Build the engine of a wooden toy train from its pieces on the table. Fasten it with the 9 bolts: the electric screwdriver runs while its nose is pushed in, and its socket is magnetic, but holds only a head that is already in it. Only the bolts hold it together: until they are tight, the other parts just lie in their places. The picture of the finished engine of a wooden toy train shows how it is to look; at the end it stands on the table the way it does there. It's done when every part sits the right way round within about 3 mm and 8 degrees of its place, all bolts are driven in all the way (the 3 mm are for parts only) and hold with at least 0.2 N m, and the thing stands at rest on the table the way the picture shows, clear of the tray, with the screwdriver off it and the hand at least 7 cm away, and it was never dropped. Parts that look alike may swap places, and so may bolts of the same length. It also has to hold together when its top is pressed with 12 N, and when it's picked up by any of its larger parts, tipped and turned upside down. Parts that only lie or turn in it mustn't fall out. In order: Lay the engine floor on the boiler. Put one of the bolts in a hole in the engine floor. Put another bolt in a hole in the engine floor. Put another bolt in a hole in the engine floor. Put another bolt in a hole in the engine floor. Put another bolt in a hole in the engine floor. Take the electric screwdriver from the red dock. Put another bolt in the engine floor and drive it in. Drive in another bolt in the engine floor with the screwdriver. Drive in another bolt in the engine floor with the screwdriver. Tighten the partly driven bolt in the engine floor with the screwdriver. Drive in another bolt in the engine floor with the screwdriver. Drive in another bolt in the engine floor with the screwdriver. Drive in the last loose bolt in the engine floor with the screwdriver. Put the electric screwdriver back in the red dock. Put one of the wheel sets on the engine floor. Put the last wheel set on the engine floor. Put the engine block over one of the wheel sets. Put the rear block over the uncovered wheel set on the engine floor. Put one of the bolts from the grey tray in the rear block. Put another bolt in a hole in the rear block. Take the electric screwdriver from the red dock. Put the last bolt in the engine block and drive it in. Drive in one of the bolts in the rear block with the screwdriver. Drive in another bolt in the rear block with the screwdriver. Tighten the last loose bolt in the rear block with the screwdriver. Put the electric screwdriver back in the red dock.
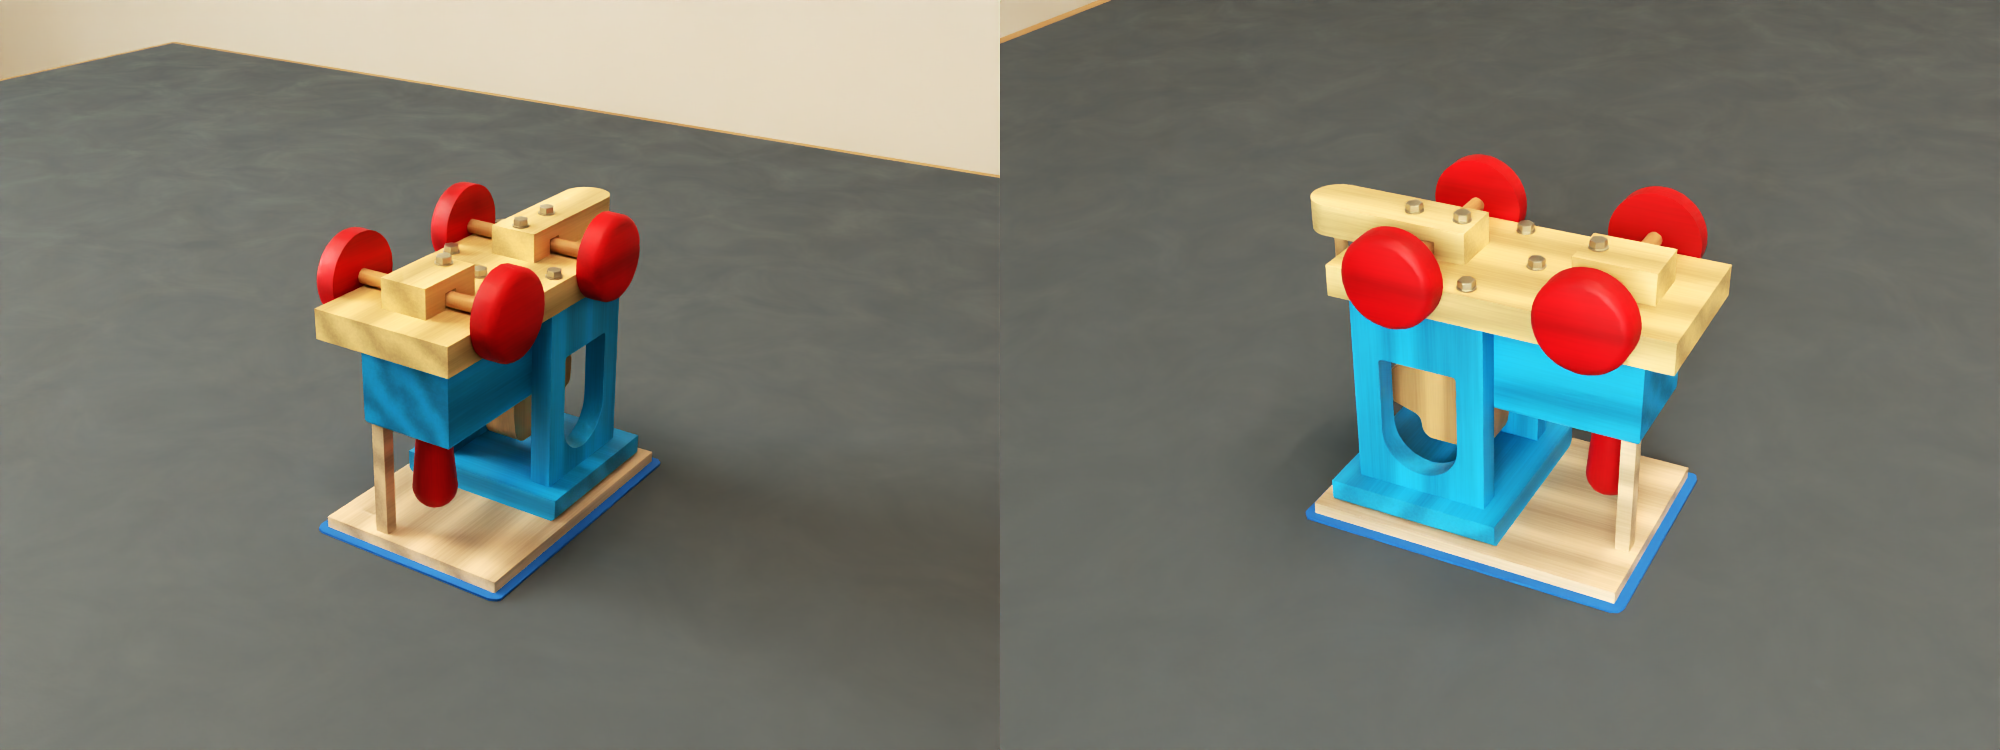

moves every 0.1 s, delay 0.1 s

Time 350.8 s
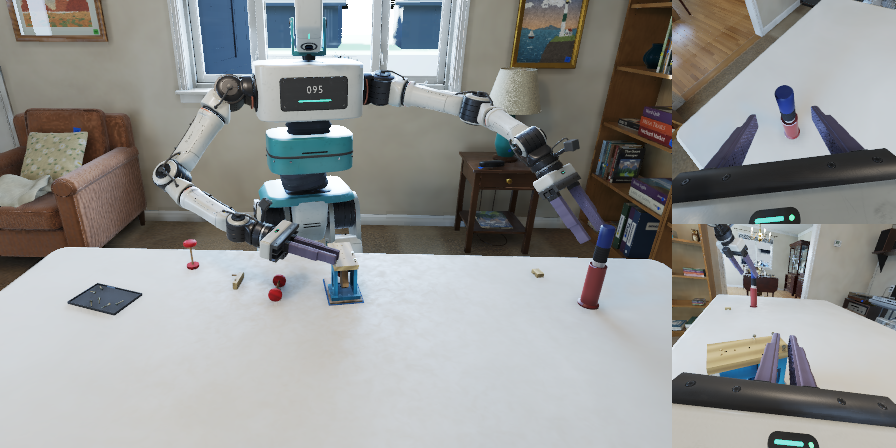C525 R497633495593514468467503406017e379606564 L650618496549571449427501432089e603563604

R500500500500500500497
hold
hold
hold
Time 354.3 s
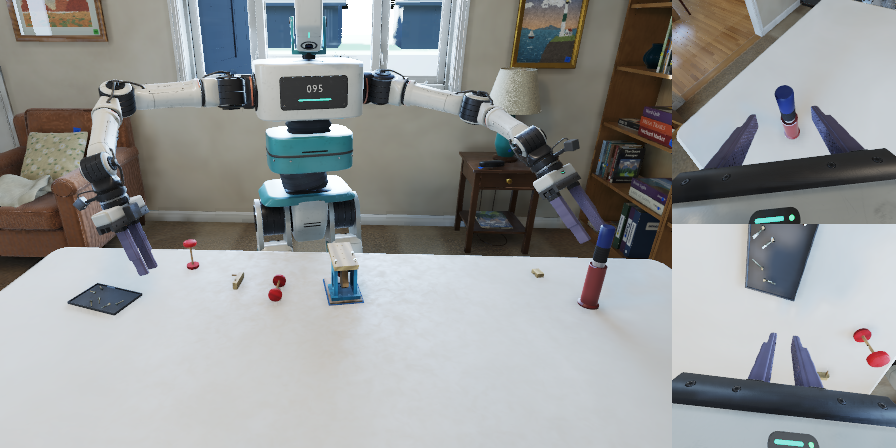C525 R376644495526596491536499593025e347551569 L650618496549571449427501432089e603563604

R448509500512538512503
R451510500509536511500
R457512500507533510500
R468517501504524508500
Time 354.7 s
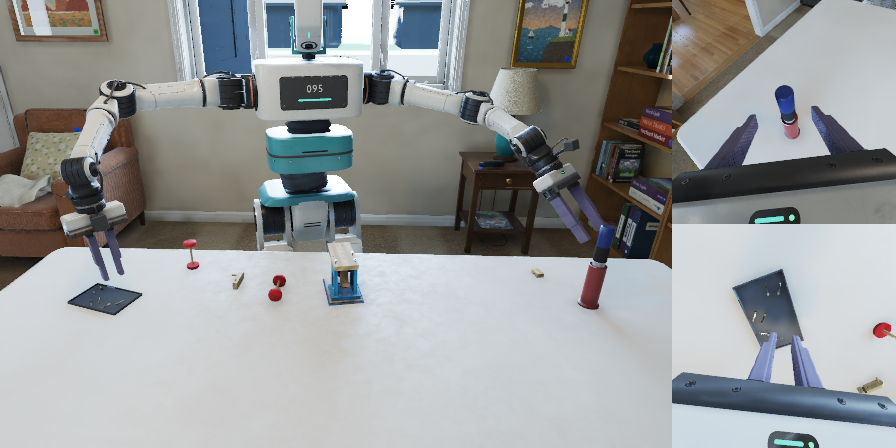C525 R354648495507600498581495559028e350551565 L650618496549571449427501432089e603563604

R482521501502514506500
R492519500501506503500
R498514499500502501500
R500508500
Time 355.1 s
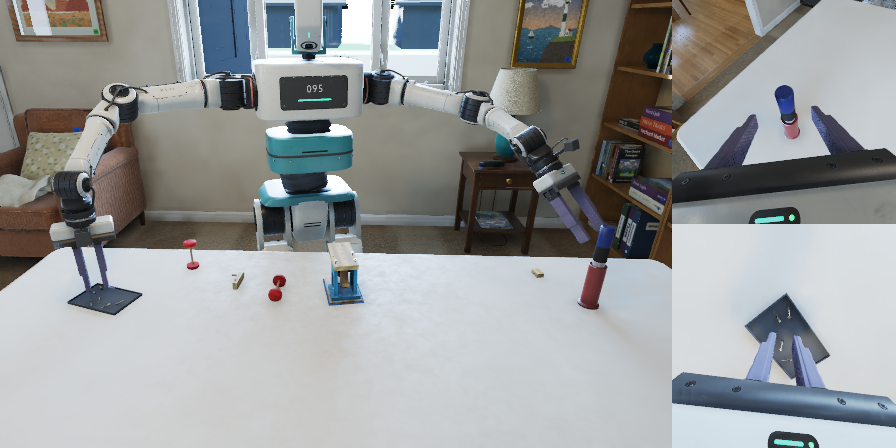C525 R347656495500600501591499542028e353554561 L650618496549571449427501432089e603563604

hold
hold
hold
hold
hold
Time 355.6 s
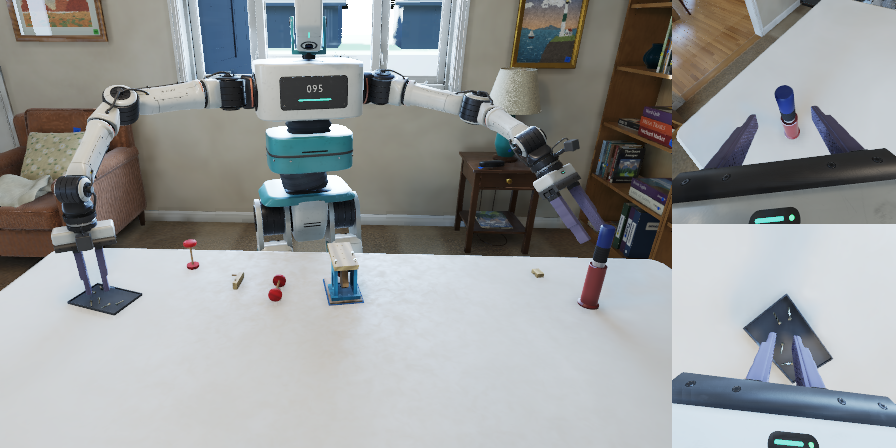C525 R347657496500600500591500542028e353554561 L650618496549571449427501432089e603563604

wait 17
R501500499500500500503
R501501497
R502502494500500500491
R504503491
R505504490500500500484
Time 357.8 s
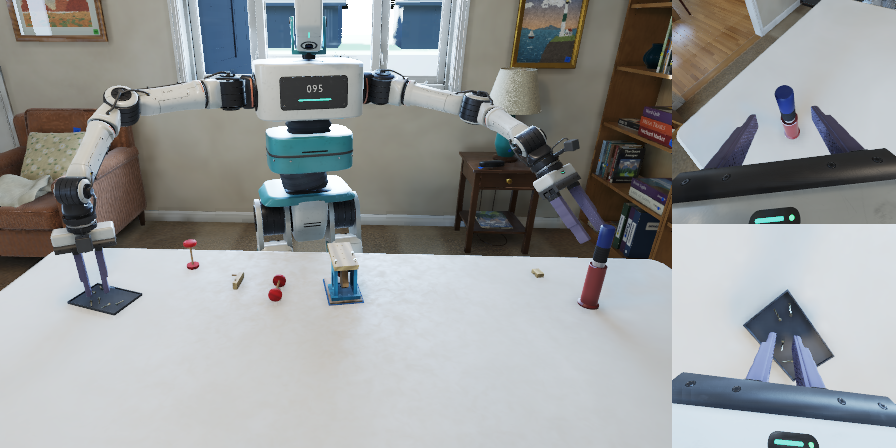C525 R348658494500600500591500542031e354554559 L650618496549571449427501432089e603563604

R505504489
R504505489500499500486
R504505492
R503505495
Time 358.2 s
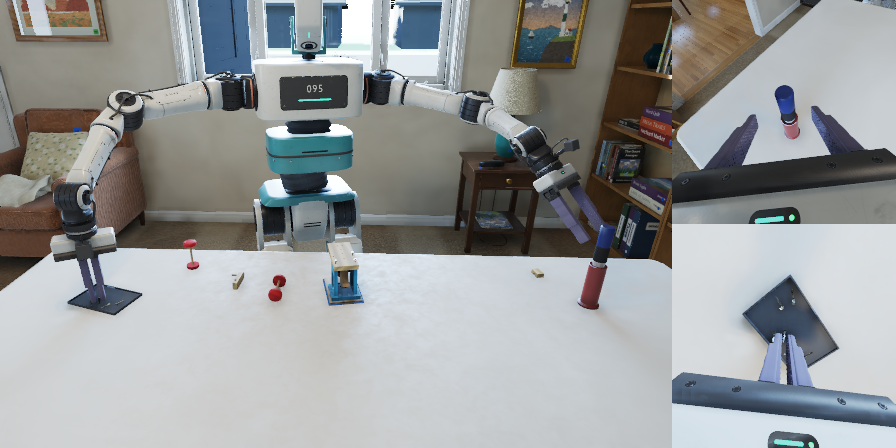C525 R350660489500600501590499543009e359557554 L650618496549571449427501432089e603563604

R501505497
R500504499
R499503500
hold
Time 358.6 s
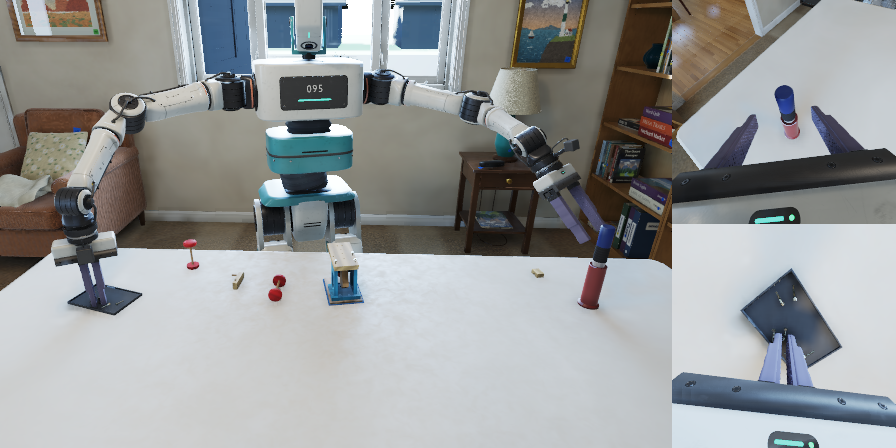C525 R350662488500600501590500543009e360558553 L650618496549571449427501432089e603563604

hold
hold
hold
hold
R500500500500500500492
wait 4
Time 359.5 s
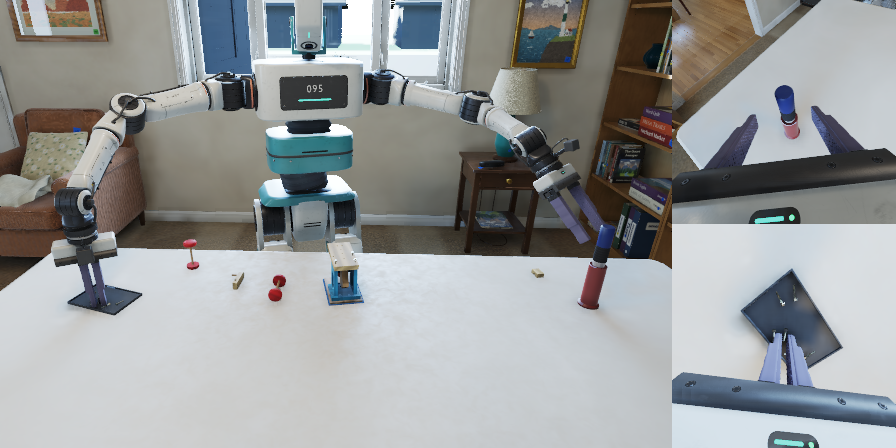C525 R350662488500600500590500543002e360558553 L650618496549571449427501432089e603563604

hold
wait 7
R500497500
R501495500
R501492501
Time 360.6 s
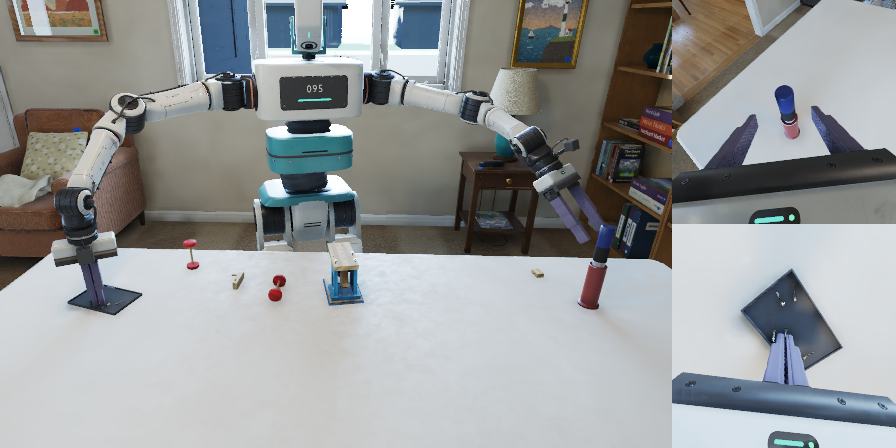C525 R350661488500600500590500543002e360557553 L650618496549571449427501432089e603563604

R501492502
R502497503
R503502503
R502506502
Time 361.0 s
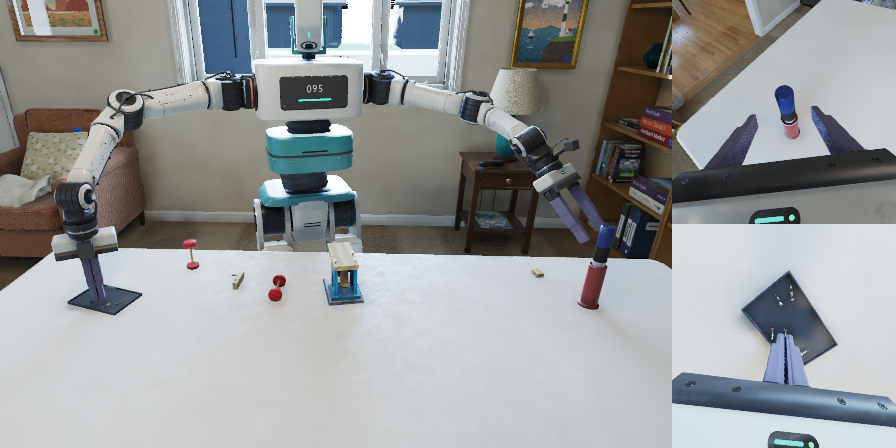C525 R351659489500600500590500543002e358556554 L650618496549571449427501432089e603563604

R500507501
R500506500
R500504499
hold
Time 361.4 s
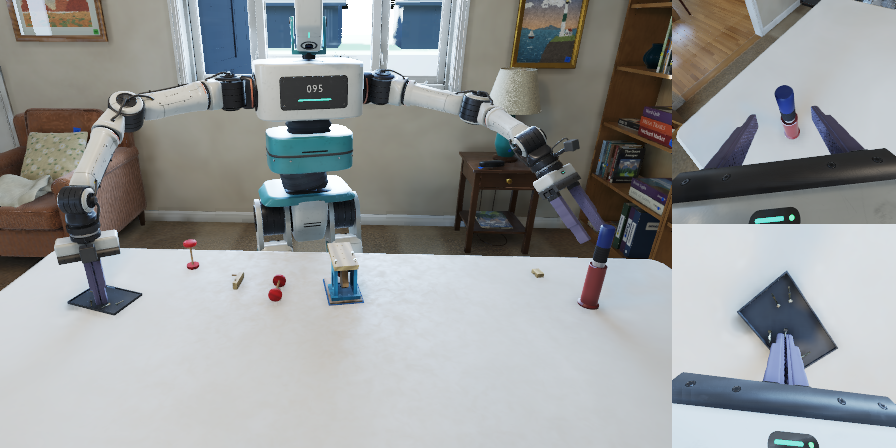C525 R351662489500600501590500543002e359557554 L650618496549571449427501432089e603563604

R501501500
hold
hold
hold
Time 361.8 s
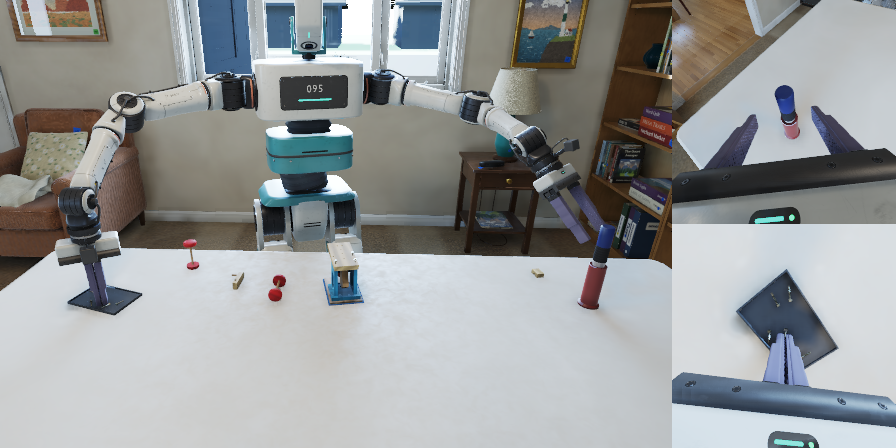C525 R351662489500600500590500543002e359557554 L650618496549571449427501432089e603563604

hold
R499501500500500500514
R499501500500500500506
R500501500500500500507
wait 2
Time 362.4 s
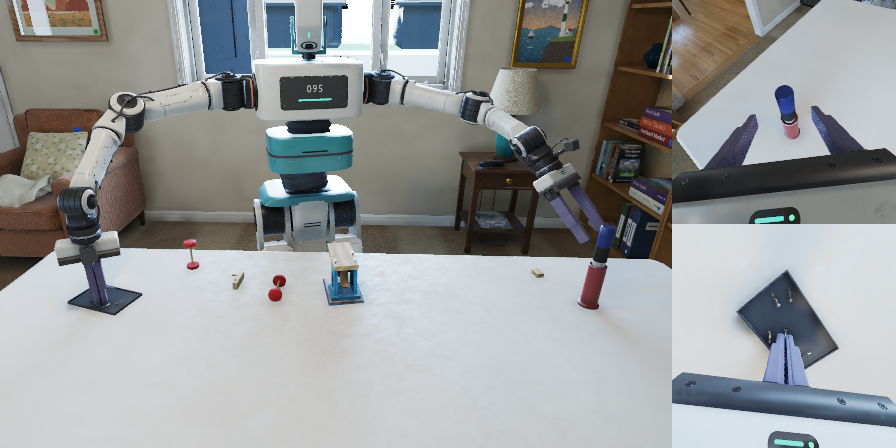C525 R351662489500600500590500543009e359557554 L650618496549571449427501432089e603563604

hold
R500500500500500500504
hold
hold
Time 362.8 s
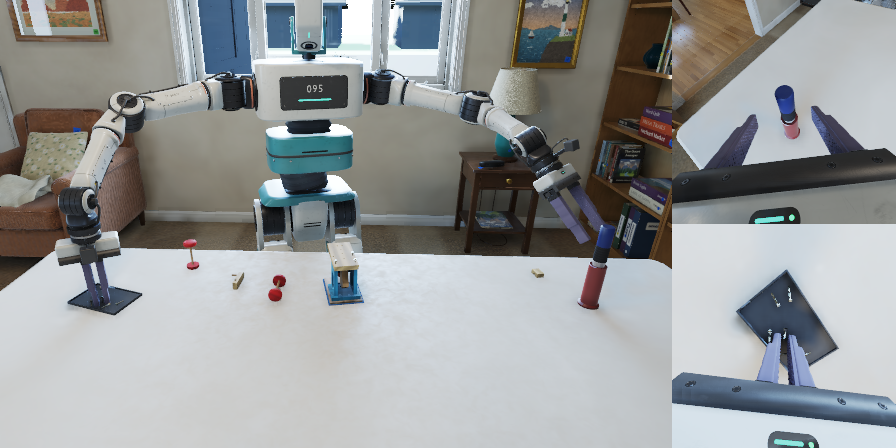C525 R351662489500600500590500543012e359557554 L650618496549571449427501432089e603563604

R499499502
R498498504
R496498507
R495499511
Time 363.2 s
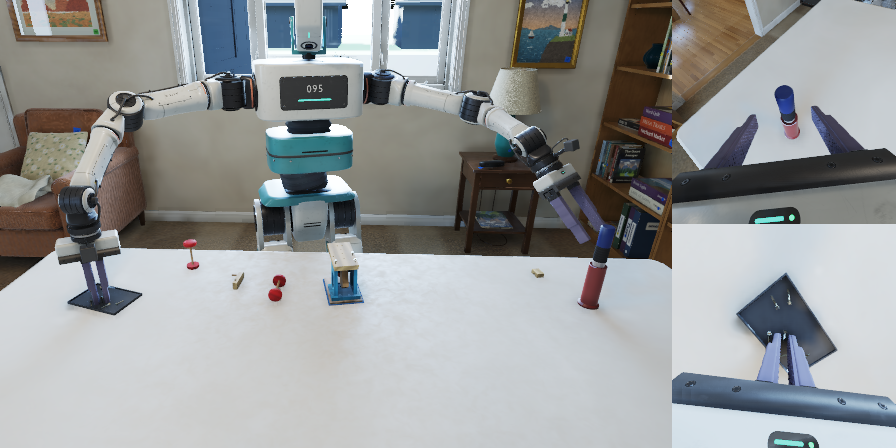C525 R350662491500600500590500543012e357557556 L650618496549571449427501432089e603563604

R495501512
R496502510
R498502506
R500502502
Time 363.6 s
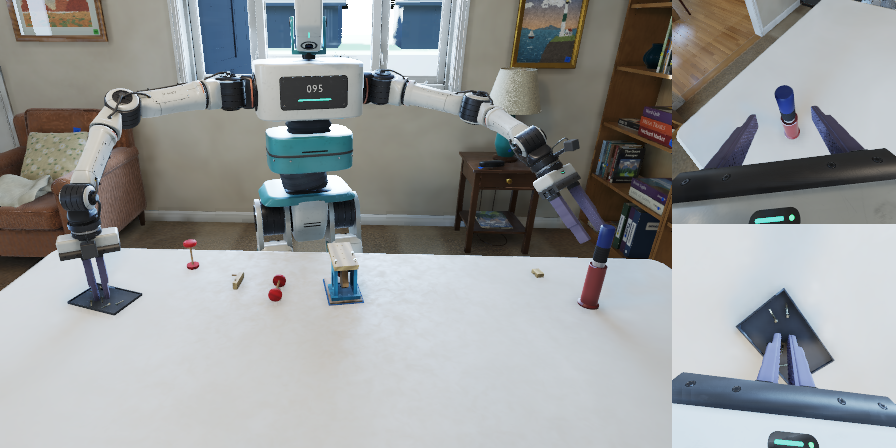C525 R349662495500600500590500543012e354556559 L650618496549571449427501432089e603563604

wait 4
R500501500500500500489
hold
hold
hold
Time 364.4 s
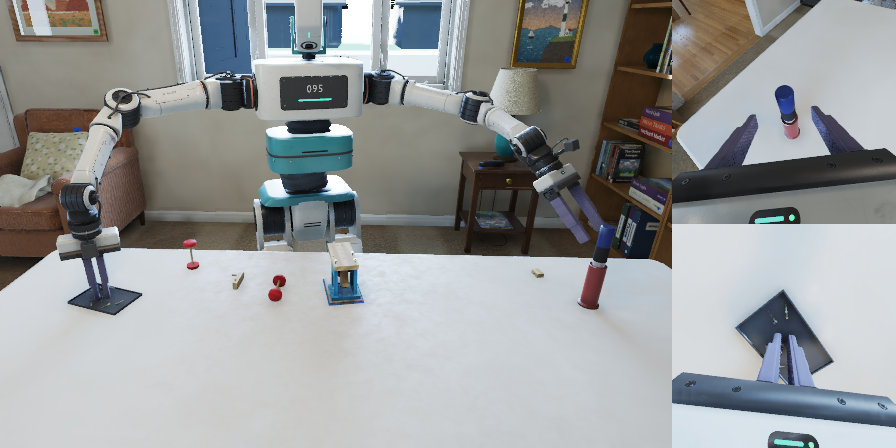C525 R349662495500600500590500543006e354556559 L650618496549571449427501432089e603563604

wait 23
R500500500
R500498500
R500491501500499500500
R502481501500498499500
R509476501499494498500
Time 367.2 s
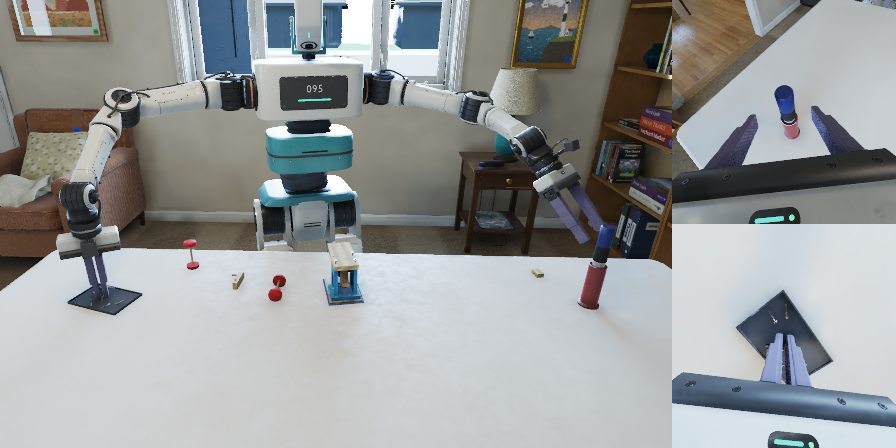C525 R349660496500600500590500544006e353554561 L650618496549571449427501432089e603563604

R519476501498485495500
R531480502496476492500
R541486503493468490500
R548490504490463489500
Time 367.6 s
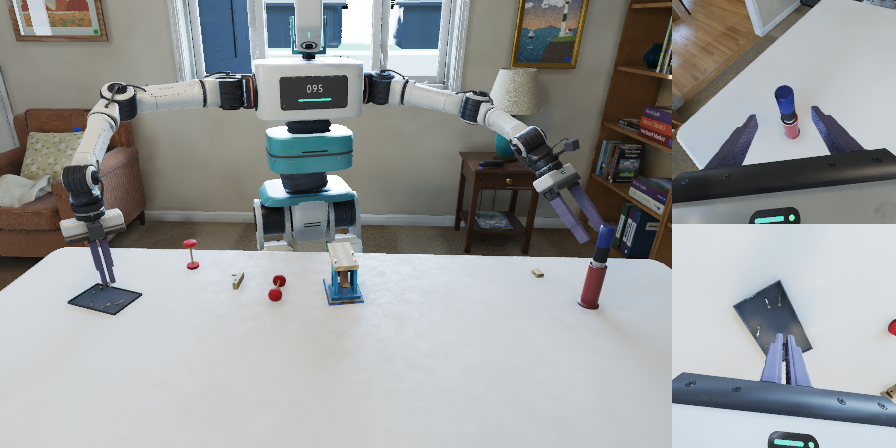C525 R359650496509600496574496567006e348552568 L650618496549571449427501432089e603563604

R550491504488462489500
R550490505487462490500
R549490505484463491500
R548491506482464491500
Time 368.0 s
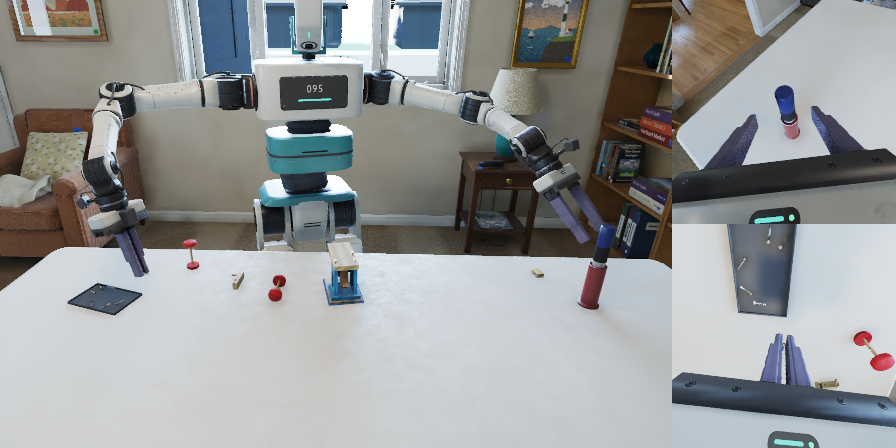C525 R381646498528595489525504597006e345553574 L650618496549571449427501432089e603563604

R549489506481464492500
R549488506479464493500
R549489505477465494500
R549490504475467494500
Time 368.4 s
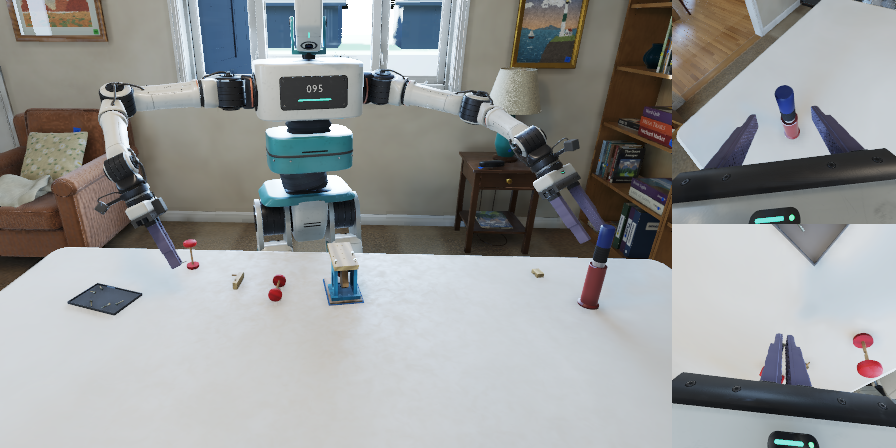C525 R403641500547587482474533590006e344554577 L650618496549571449427501432089e603563604

R550489504473468494500
R550489505472469495500
R549488506470471496500
R549487506468473497500
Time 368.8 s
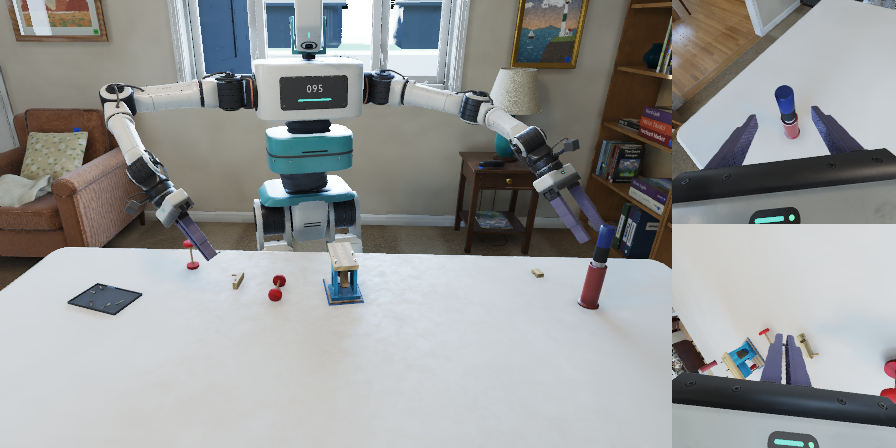C525 R425636502564573475443566548006e345555576 L650618496549571449427501432089e603563604

R549487506467474498500
R549487506466475498500e506505487
R548488506466477498500
R545488505466480499500
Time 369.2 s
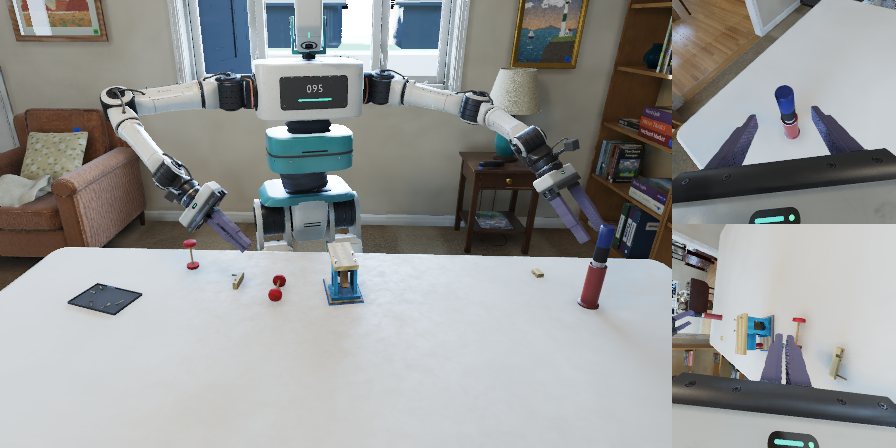C525 R447630505577556470438578487006e347558570 L650618496549571449427501432089e603563604

R542489506466483500500
R541489507467485500500
R542490507466486500500
R543489506464487500500
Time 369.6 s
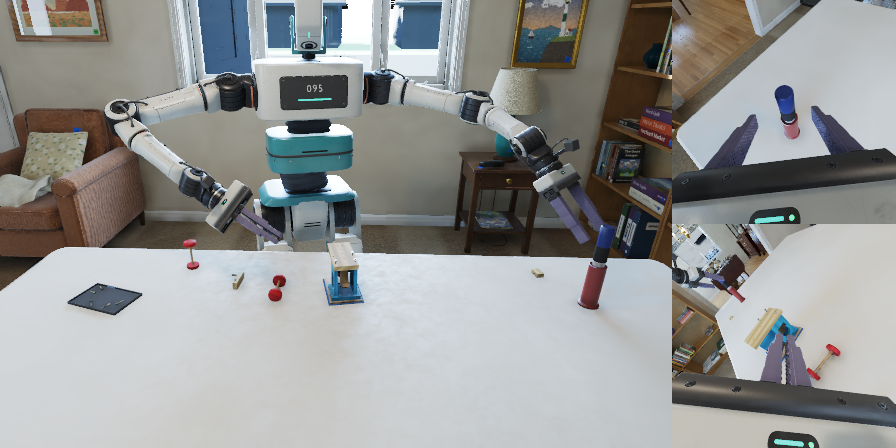C525 R466626508585539466448558437006e351571568 L650618496549571449427501432089e603563604

R543490505463489500500
R543490504463490501500
R536495504469493501500
R526502504477496500500
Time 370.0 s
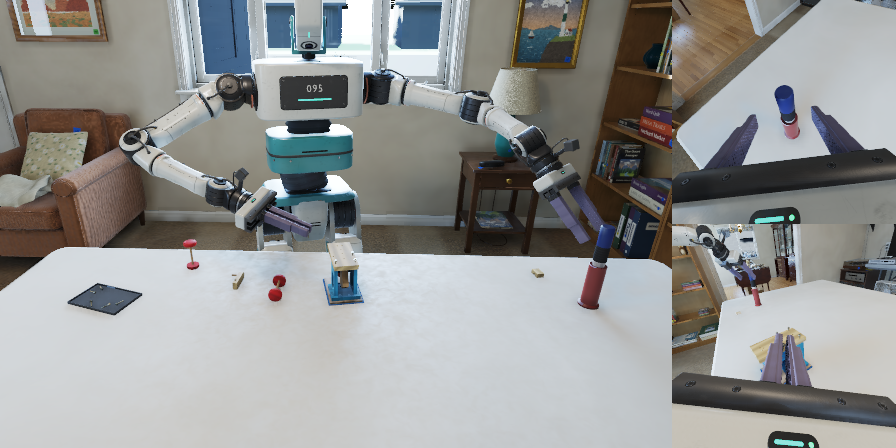C525 R484621511591521465461514409006e360592570 L650618496549571449427501432089e603563604

R515507503487498500500
R506509501495499500500
R501507500
hold
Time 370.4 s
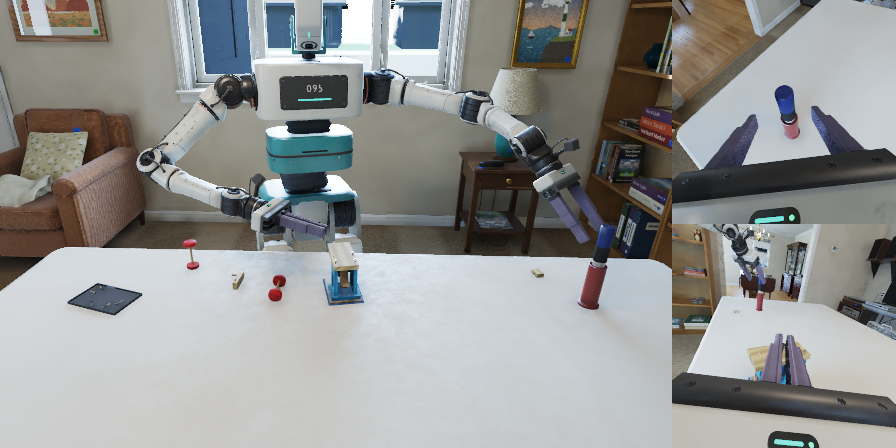C525 R490624512592514464464499407006e365601575 L650618496549571449427501432089e603563604

hold
hold
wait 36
R501500499
R505501498499500500500
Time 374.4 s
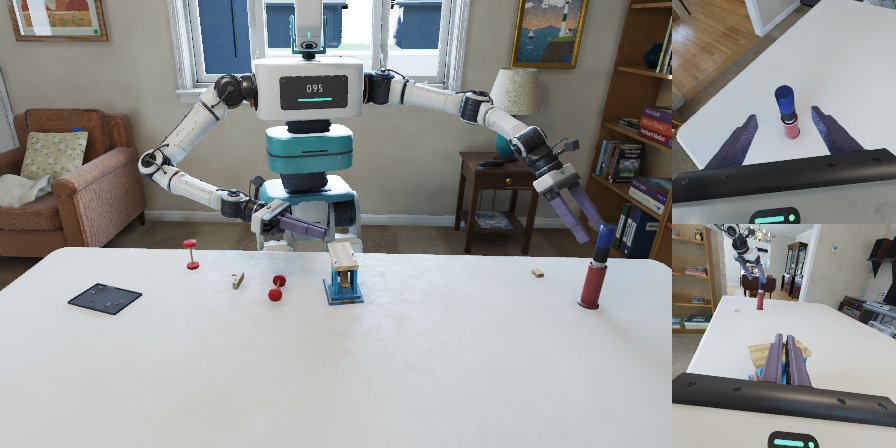C525 R490625512592514464464499407006e365601575 L650618496549571449427501432089e603563604

R510502497499500501500
R516504496498500501500
R521504495498500501500
R521504495498500501500
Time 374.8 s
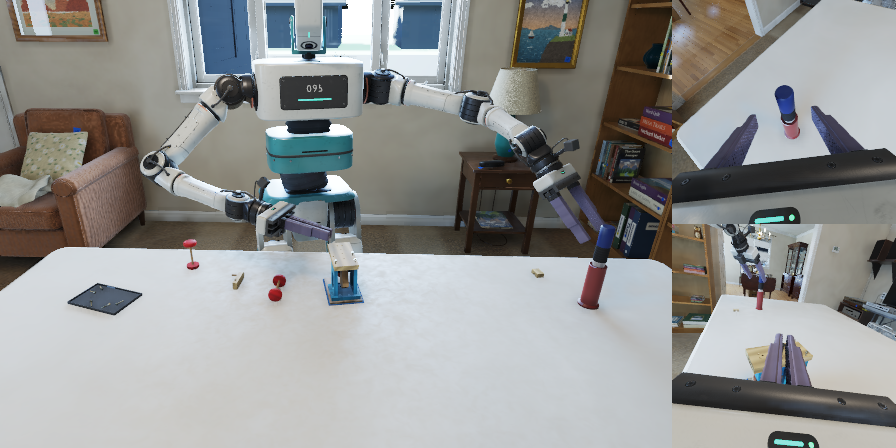C525 R495626510592514464464496407006e370603570 L650618496549571449427501432089e603563604

R517505494498500501500
R510506496
R504505499
R501505500
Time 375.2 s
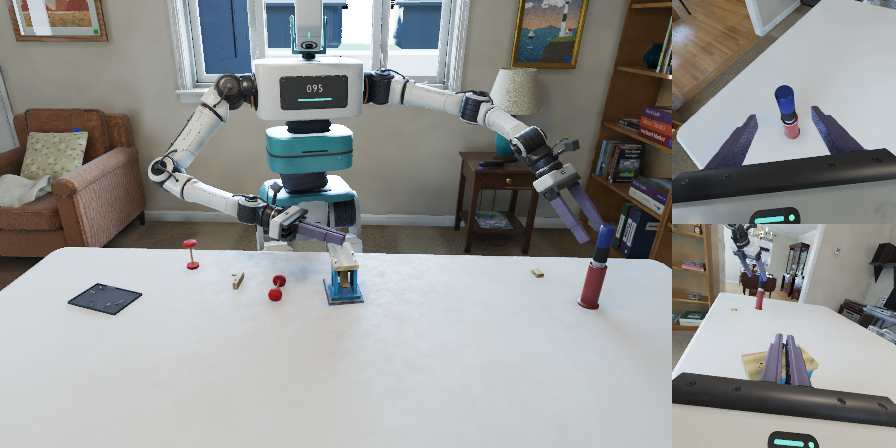C525 R502628508592514464465494407006e374604567 L650618496549571449427501432089e603563604

R500503500
R500502499
R500503500
R500503500
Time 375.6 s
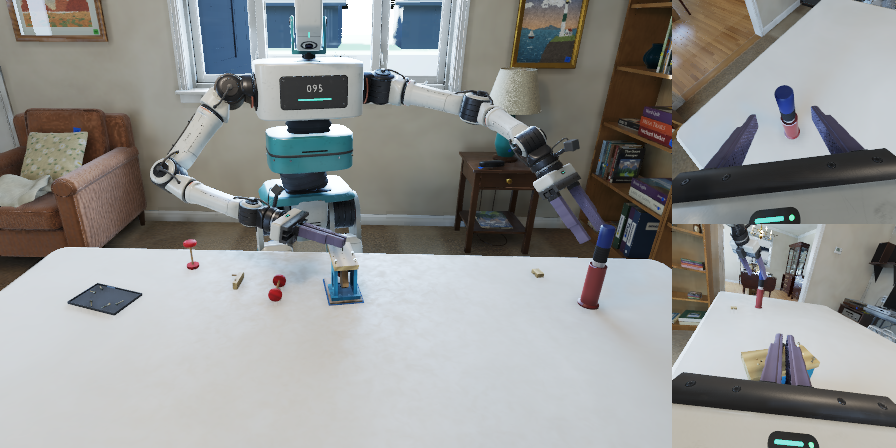C525 R502629508592514464464494407006e375606569 L650618496549571449427501432089e603563604

R499502500
R499502500
R499502500
R500502499
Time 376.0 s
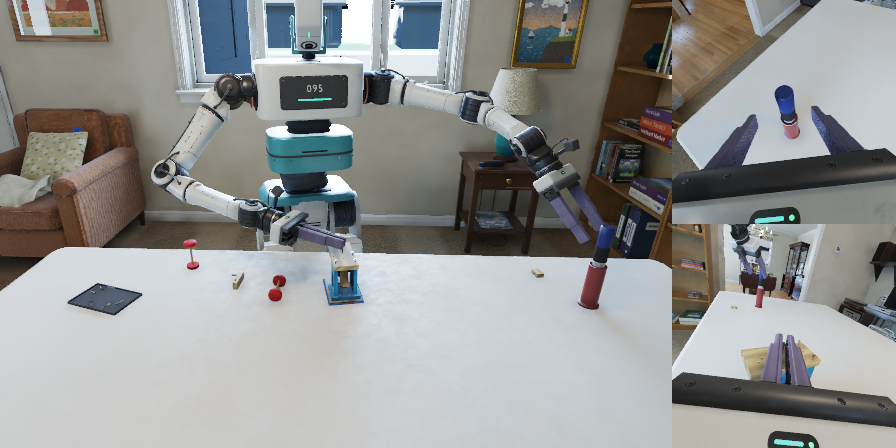C525 R502630508592514464464494407006e376607570 L650618496549571449427501432089e603563604

R501503500e500500498
hold
R500500500
hold
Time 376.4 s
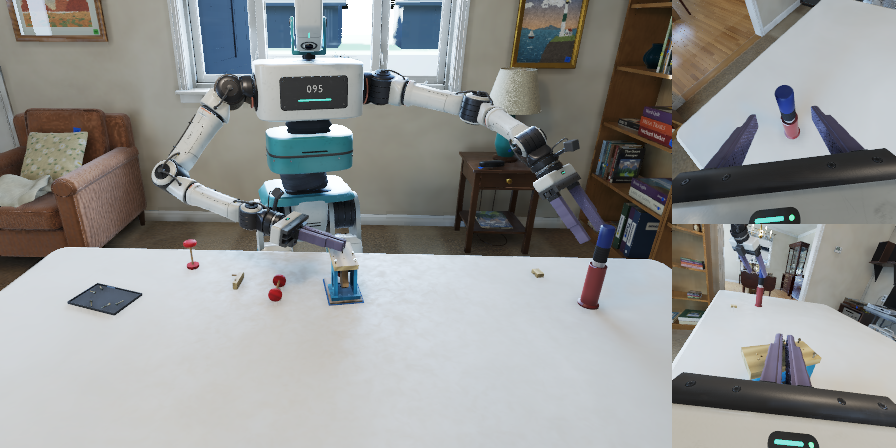C525 R502631508592514464464494407006e376607569 L650618496549571449427501432089e603563604

hold
R500500500500500500507
R500502500
R500504500500500500515
